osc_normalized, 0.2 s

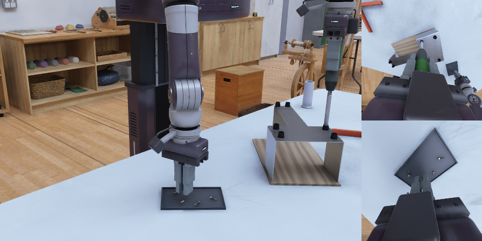R 389 -399 798, 0 0 -100, 98 22 0, 9. L 534 -11 1055, 2 0 -100, 24 -97 1, 32. Base. Camera 944 -971 1231, -67 67 -32, 71 71 1

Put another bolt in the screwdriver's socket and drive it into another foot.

[0.000, -0.009, -0.055, -0.009, -0.007, 0.028, 0.79, 0.004, -0.003, -0.007, 0.000, 0.000, 0.000, 0.53, 0.000, 0.000, 0.000]
